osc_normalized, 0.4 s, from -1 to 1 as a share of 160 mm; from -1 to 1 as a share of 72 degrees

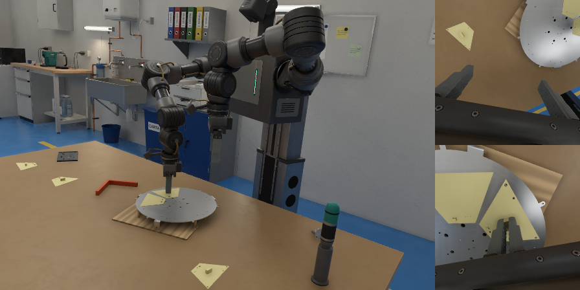R 452 6 814, 0 -1 -100, -39 -92 1, 7. L 441 298 1048, 0 0 -100, -47 -88 0, 110. Base. Camera 998 1158 1353, -53 -81 -26, -84 53 7

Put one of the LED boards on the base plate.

[0.000, 0.002, -0.004, -0.002, 0.004, 0.000, 0.61, 0.000, 0.000, 0.000, 0.000, 0.000, 0.000, -1.00, 0.000, 0.000, 0.000]
